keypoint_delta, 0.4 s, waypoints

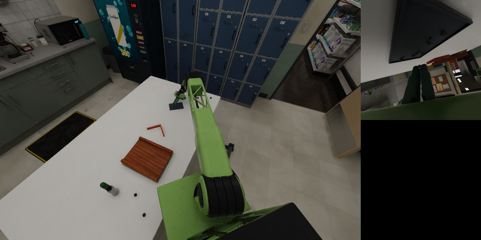R -68 923 989, -53 51 -68, 75 -9 -65, 6. Base. Head -19 50. Camera 964, 0 77 64, 100 0 0

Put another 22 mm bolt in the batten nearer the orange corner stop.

R505482420482491513462480516 B500500500 E501500
